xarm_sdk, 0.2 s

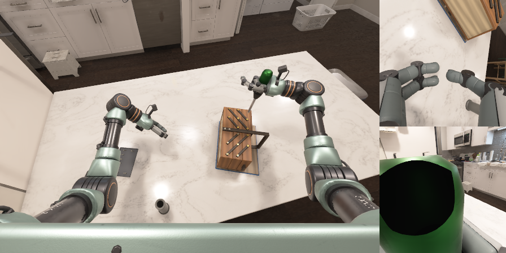R 628 -202 360, 32 95 0, 95 -32 -1, 0, tips 0 6 137, 12 -31 60, -12 -31 61. L 513 109 141, -12 -67 -73, -74 -43 52, 9, tips 0 14 129, 12 -13 130, -12 -13 130. Base. Head 0 56. Camera 126 -2 785, 56 0 -83, 0 -100 0
right.set_servo_cartesian([627.9, -201.5, 359.7, -108.9, -89.1, 0.3])
right.set_gripper_position(0)
right.move_thumb(0.0, 6.1, 136.8)
right.move_index(11.5, -30.6, 59.6)
right.move_middle(-11.5, -30.7, 61.3)
left.set_servo_cartesian([513.4, 108.8, 141.2, 144.6, -26.5, -41.9])
left.set_gripper_position(63)
left.move_thumb(0.0, 13.6, 129.3)
left.move_index(11.5, -12.9, 130.4)
left.move_middle(-11.5, -12.9, 130.4)
base.move(0.0, 0.0, 0.0)
head.move(0.1, 56.0)

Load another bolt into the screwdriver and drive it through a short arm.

right.set_servo_cartesian([631.4, -208.4, 334.2, -134.8, -88.1, 25.2])
right.move_thumb(0.0, 15.5, 132.2)
right.move_index(9.5, 11.4, 20.6)
right.move_middle(-9.5, 11.3, 20.3)
left.set_servo_cartesian([498.5, 154.5, 126.2, 152.8, -20.6, -45.2])
left.set_gripper_position(11)
left.move_thumb(0.0, 8.6, 126.3)
left.move_index(11.5, -8.9, 128.5)
left.move_middle(-11.5, -8.9, 128.4)
head.move(0.1, 56.1)
